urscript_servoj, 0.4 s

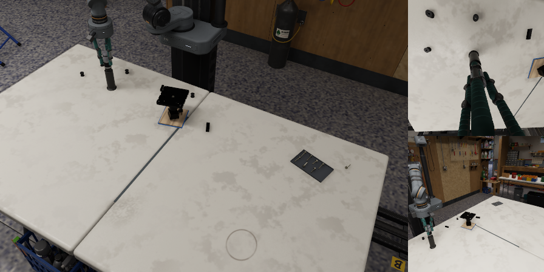R joints 15 10 9 121 -16 58 91, 470 -155 160, 1 0 -100, -76 65 -1, 32. Torso joints 682. Base. Camera 1535 866 1098, -64 -30 -71, -46 89 4
servoj([0.2531, 0.1688, 0.1590, 2.1084, -0.2709, 1.0187, 1.5829])
rq_move(191)
set_torso([0.682])
set_base([0.000, 0.000, 0.0000])

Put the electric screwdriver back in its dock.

servoj([0.2510, 0.1687, 0.1604, 2.1074, -0.2715, 1.0181, 1.5856])
rq_move(154)
